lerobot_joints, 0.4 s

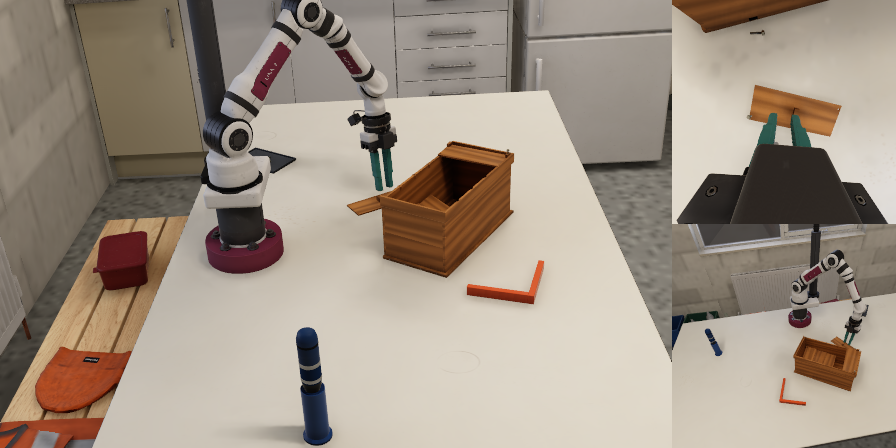R joints -42 40 107 -24 41 94, 309 232 41, 7 -12 -99, -78 -62 2, 20. Camera 363 -1603 975, -8 87 -49, 100 5 -8
{"j1.pos": -41.7, "j2.pos": 40.1, "j3.pos": 107.0, "j4.pos": -24.2, "j5.pos": 41.4, "j6.pos": 93.5, "grip.pos": 25}

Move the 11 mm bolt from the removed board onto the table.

{"j1.pos": -46.0, "j2.pos": 49.9, "j3.pos": 88.0, "j4.pos": -33.0, "j5.pos": 58.6, "j6.pos": 74.3, "grip.pos": 25}
